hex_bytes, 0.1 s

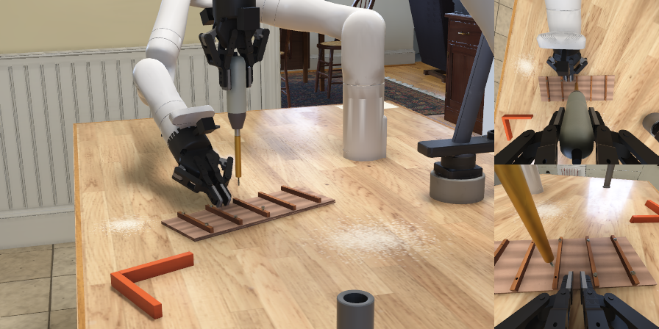R -65 420 1313, 45 57 -69, -84 0 -54, 10. L -25 200 1310, -1 100 0, 82 0 57, 36. Camera 450, -1 27 96, 100 3 0

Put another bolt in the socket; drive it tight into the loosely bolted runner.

800800800800800800E1F8037FD84E800800800B28
